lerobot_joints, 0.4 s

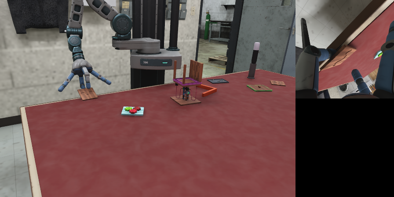R joints 74 1 44 133 -39 12 -100, 362 -312 802, 55 32 -77, 67 39 64, 59, tips 0 -39 157, 124 0 138, 0 39 157, -124 0 138. Torso joints 594. Base. Camera 1454 -17 1169, -93 1 -36, 1 100 2
{"j1.pos": 74.1, "j2.pos": 0.7, "j3.pos": 43.5, "j4.pos": 133.2, "j5.pos": -39.4, "j6.pos": 12.1, "j7.pos": -99.5, "grip.pos": 37, "thumb_x.pos": 0.0, "thumb_y.pos": -39.3, "thumb_z.pos": 157.3, "index_x.pos": 124.3, "index_y.pos": 0.0, "index_z.pos": 137.9, "middle_x.pos": 0.0, "middle_y.pos": 38.8, "middle_z.pos": 157.2, "ring_x.pos": -123.9, "ring_y.pos": 0.0, "ring_z.pos": 138.3, "t1.pos": 593.9, "forward.pos": 0.0, "left.pos": 0.0, "turn_left.pos": 0.0}

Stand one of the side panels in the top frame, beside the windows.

{"j1.pos": 74.3, "j2.pos": 0.7, "j3.pos": 40.6, "j4.pos": 134.0, "j5.pos": -39.7, "j6.pos": 14.0, "j7.pos": -98.3, "grip.pos": 37, "thumb_x.pos": 0.0, "thumb_y.pos": -39.3, "thumb_z.pos": 157.2, "index_x.pos": 124.1, "index_y.pos": 0.0, "index_z.pos": 137.1, "middle_x.pos": 0.0, "middle_y.pos": 39.5, "middle_z.pos": 157.0, "ring_x.pos": -123.7, "ring_y.pos": 0.0, "ring_z.pos": 137.4, "t1.pos": 593.8, "forward.pos": 0.1, "left.pos": 0.0, "turn_left.pos": 0.0}
